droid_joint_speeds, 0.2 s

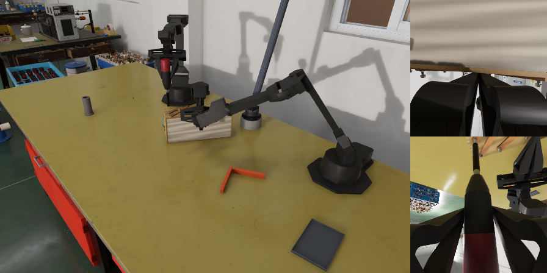R joints 45 -14 106 2 39 -2, 365 -154 288, 51 55 -66, -73 69 1, 36. L joints 49 38 77 78 71 -111, 278 -63 135, -56 -77 -31, 81 -59 -1, 0. Camera 1002 781 664, -58 -64 -50, -74 67 1

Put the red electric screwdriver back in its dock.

[0.00, 0.00, 0.00, 0.00, 0.00, 0.00, 0.61, 0.00, 0.00, 0.00, 0.00, 0.00, 0.00, 1.00]
